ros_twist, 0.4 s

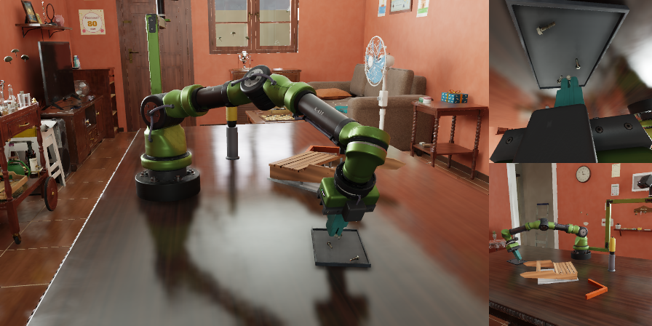R 337 -369 33, -5 51 -86, -100 -6 2, 2. Camera 73 -1130 382, 11 96 -27, 99 -12 -2

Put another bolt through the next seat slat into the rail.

twist: {linear: {x: 0.016, y: -0.013, z: -0.001}, angular: {x: -0.05, y: -0.03, z: -0.67}}
gripper: {position: 0.000}
